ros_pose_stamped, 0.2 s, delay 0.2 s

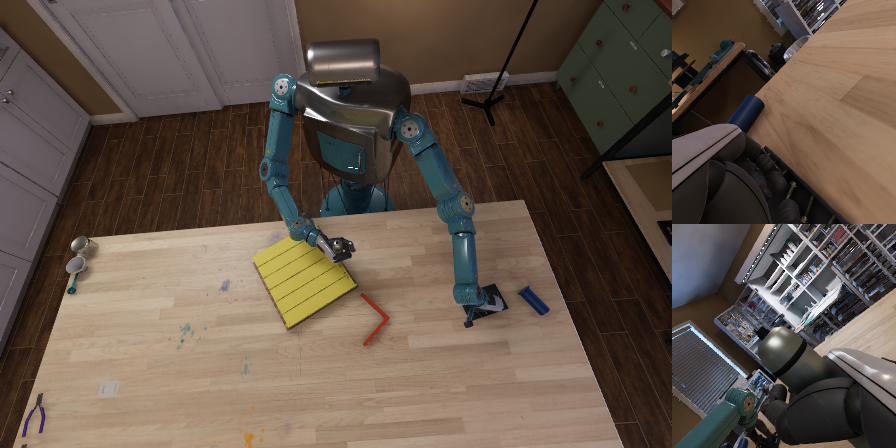R 488 222 201, -55 83 0, 83 55 -2, 0, tips 35 63 103, 20 37 69, 5 36 68. L 441 699 0, -2 3 -100, 46 -89 -4, 3, tips 18 -34 106, 18 -60 108, 6 -43 74. Base. Camera 850 386 1157, -38 -25 -89, -44 90 -6
right_pose: {position: {x: 0.4876, y: 0.2225, z: 0.2006}, orientation: {x: -0.342, y: -0.619, z: -0.328, w: 0.626}}
right_gripper: {position: 0.0000}
right_thumb: {thumb_x: 0.0354, thumb_y: 0.0634, thumb_z: 0.1029}
right_index: {index_x: 0.0198, index_y: 0.0369, index_z: 0.0689}
right_middle: {middle_x: 0.0054, middle_y: 0.0362, middle_z: 0.0680}
left_pose: {position: {x: 0.4414, y: 0.6991, z: 0.0003}, orientation: {x: -0.971, y: -0.237, z: 0.008, w: 0.020}}
left_gripper: {position: 0.0028}
left_thumb: {thumb_x: 0.0177, thumb_y: -0.0338, thumb_z: 0.1064}
left_index: {index_x: 0.0181, index_y: -0.0599, index_z: 0.1076}
left_middle: {middle_x: 0.0065, middle_y: -0.0432, middle_z: 0.0741}
base: {forward: 0.0000, left: 0.0000, turn_left: 0.000}

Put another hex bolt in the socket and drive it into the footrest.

right_pose: {position: {x: 0.4880, y: 0.2217, z: 0.1950}, orientation: {x: -0.341, y: -0.612, z: -0.330, w: 0.632}}
right_thumb: {thumb_x: 0.0347, thumb_y: 0.0647, thumb_z: 0.1020}
right_index: {index_x: 0.0209, index_y: 0.0450, index_z: 0.0570}
right_middle: {middle_x: 0.0046, middle_y: 0.0463, middle_z: 0.0562}
left_pose: {position: {x: 0.4410, y: 0.6990, z: -0.0095}, orientation: {x: -0.971, y: -0.237, z: 0.008, w: 0.020}}
left_index: {index_x: 0.0180, index_y: -0.0598, index_z: 0.1075}
left_middle: {middle_x: 0.0065, middle_y: -0.0434, middle_z: 0.0740}
base: {forward: 0.0000, left: 0.0001, turn_left: 0.000}
